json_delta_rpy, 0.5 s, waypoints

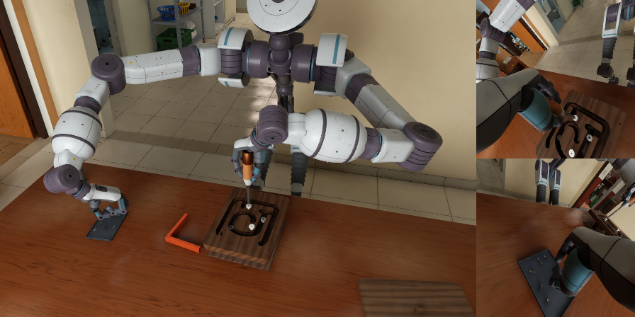R 680 -484 31, 0 0 -100, -62 78 0, 1, tips 24 43 134, 27 74 135, 9 54 92. L 575 -9 233, 9 -1 -100, 57 82 4, 24, tips 21 -33 153, 34 -77 154, 8 -78 154. Base. Camera 1540 242 971, -79 -23 -56, -27 96 -2

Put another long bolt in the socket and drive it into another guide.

{"right": {"position": {"x": -0.1, "y": 0.0, "z": 0.1}, "thumb": {"thumb_x": 0.0, "thumb_y": -0.2, "thumb_z": 0.0}, "index": {"index_x": -0.1, "index_y": -0.2, "index_z": 0.7}, "middle": {"middle_x": 0.0, "middle_y": 0.0, "middle_z": 0.2}}, "left": {"position": {"x": -0.6, "y": 0.1, "z": -3.9}, "grip": 0.08, "thumb": {"thumb_x": 0.6, "thumb_y": -27.0, "thumb_z": -8.8}, "index": {"index_x": -1.9, "index_y": 12.7, "index_z": -4.7}, "middle": {"middle_x": -0.1, "middle_y": 13.3, "middle_z": -5.9}}, "base": {"forward": 0.1, "left": 0.0, "turn_left": 0.0}}
